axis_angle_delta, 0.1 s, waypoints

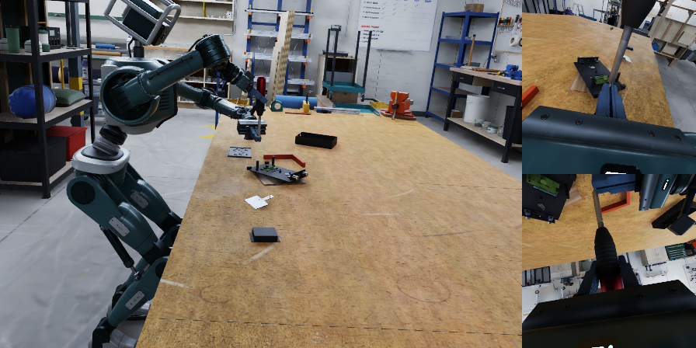R 476 38 256, 79 14 -60, -17 99 0, 34. L 467 49 104, 26 -94 -24, -96 -26 0, 2. Base. Camera 434 -1713 511, 3 95 -30, 100 -1 6

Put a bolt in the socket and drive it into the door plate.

right position: -0.1 0.0 -0.2; rotation: -0.46 0.75 -0.47 0.5; gripper: 0.0
left position: 0.0 0.0 0.0; rotation: -0.68 -0.73 0.04 0.1; gripper: 0.0
